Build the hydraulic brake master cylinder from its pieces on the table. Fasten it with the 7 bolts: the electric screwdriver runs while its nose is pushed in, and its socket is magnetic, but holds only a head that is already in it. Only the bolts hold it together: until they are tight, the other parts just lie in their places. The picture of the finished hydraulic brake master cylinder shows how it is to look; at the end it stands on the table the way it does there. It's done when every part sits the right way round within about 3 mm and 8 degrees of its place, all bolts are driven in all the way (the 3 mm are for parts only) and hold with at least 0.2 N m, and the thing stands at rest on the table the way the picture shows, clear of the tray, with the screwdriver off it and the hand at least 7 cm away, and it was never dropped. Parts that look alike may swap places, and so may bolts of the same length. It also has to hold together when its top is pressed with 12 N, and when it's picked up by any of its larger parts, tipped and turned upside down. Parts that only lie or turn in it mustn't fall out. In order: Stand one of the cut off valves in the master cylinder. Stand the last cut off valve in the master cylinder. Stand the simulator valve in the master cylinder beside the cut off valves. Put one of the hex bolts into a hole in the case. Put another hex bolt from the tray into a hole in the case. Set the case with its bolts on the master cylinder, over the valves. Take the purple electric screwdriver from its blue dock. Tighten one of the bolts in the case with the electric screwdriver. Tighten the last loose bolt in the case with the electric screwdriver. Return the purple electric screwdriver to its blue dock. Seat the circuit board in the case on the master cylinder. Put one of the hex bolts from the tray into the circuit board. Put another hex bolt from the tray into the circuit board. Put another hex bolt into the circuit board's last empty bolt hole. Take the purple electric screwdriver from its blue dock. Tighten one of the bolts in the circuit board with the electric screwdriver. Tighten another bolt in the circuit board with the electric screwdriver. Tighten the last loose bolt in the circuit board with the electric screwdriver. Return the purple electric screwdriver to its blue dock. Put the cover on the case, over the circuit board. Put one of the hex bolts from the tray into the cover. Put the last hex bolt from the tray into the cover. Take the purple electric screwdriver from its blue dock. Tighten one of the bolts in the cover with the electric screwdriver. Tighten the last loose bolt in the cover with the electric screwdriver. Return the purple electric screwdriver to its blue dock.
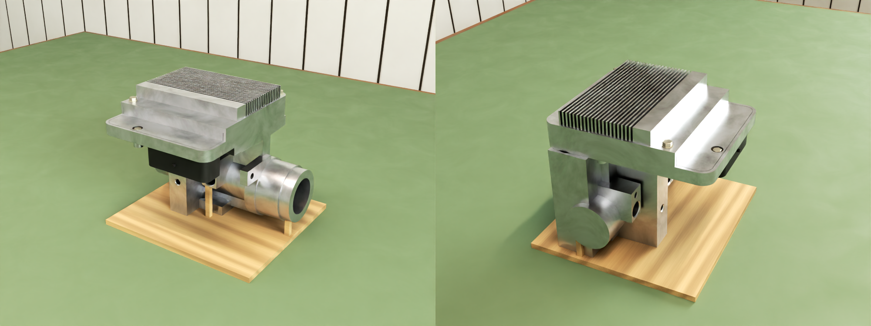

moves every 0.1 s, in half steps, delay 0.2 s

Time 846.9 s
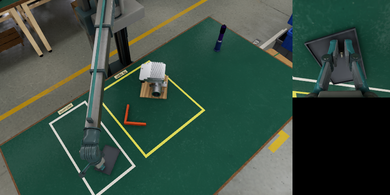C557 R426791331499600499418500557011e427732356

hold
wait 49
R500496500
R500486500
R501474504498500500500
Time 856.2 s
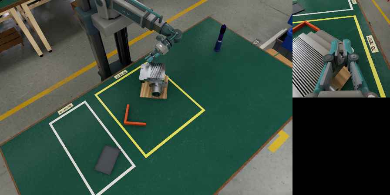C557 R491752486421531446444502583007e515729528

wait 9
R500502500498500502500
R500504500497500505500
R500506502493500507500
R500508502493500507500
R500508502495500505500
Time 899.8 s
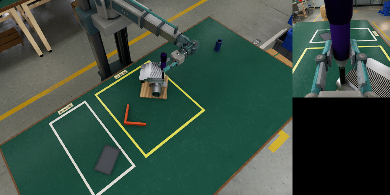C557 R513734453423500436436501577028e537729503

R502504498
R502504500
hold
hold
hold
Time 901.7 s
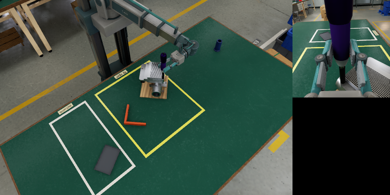C557 R513735453423500436436501577028e537730503

R500506500
R500508500
hold
hold
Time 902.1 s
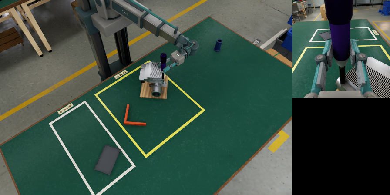C557 R513735453423500436436501577028e537730503

hold
R500508498
hold
hold
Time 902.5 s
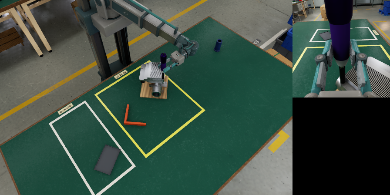C557 R513735454423500436436501577028e537731503

R500508500
hold
hold
R500508498
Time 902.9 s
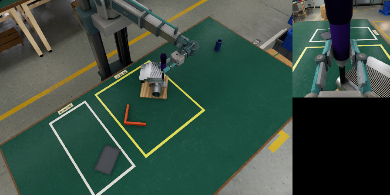C557 R513736453423500436436501577028e537731503

hold
hold
R500508500
hold
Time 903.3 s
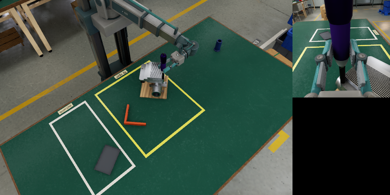C557 R513736453423500436436501577028e537731503

R500508500
hold
R500508498
hold
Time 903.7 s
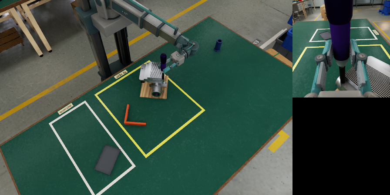C557 R513736454423500436436501577028e537731503

R500508498
hold
hold
hold
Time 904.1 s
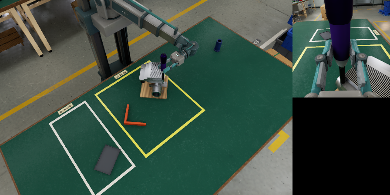C557 R513736453423500436436501577029e537731503

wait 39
R500504500
R500498500
R500492500
R500484500
R500474500
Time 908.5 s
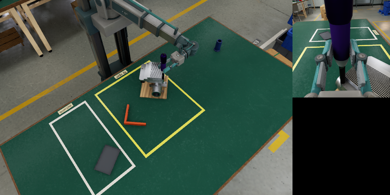C557 R513736453423500436436501577029e537731503

R507466507500498500500
R530468527500492500500
R555484550500484500500
R579498568500478502500
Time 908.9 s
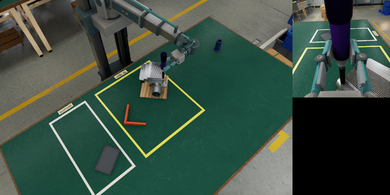C557 R514732454423501436436501577029e537728503

R593504582498474500500
R599506587498472500500
R599508589500470500500
R597510591500470500500
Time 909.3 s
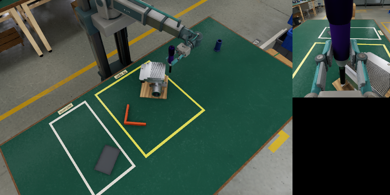C557 R526731465431500427427501569029e542727515

R597514591500470500500
R598514593500470500500
R600514595500470500500
R602512596500470500500
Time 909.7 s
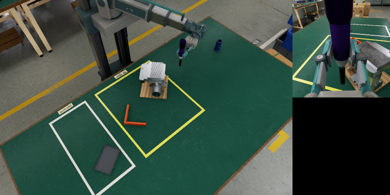C557 R542733479444500417417501556029e550728532

R604510594500470500500
R602510592500470500500
R601510590500470500500
R602512592500470500500
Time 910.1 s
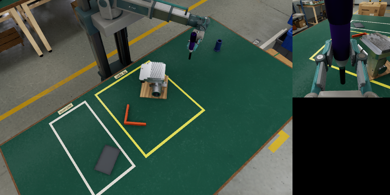C557 R559735495459500409409500541029e557730549

R604512594500470500500
R602510596500470500500
R602510596500470500500
R600508595500470500500
